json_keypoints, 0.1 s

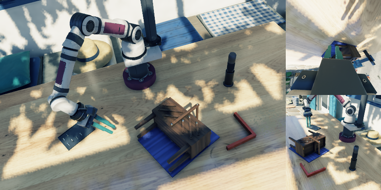R 345 -188 107, 12 56 -82, -76 59 29, 13. Camera 971 -83 947, -67 5 -74, 24 96 -14
{"arm": {"points": [330.0, -256.2, 205.3, 357.0, -198.1, 102.5, 332.1, -178.7, 112.2]}}

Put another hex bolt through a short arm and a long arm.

{"arm": {"points": [299.2, -281.2, 201.0, 320.3, -238.9, 89.5, 297.9, -216.5, 98.6]}}
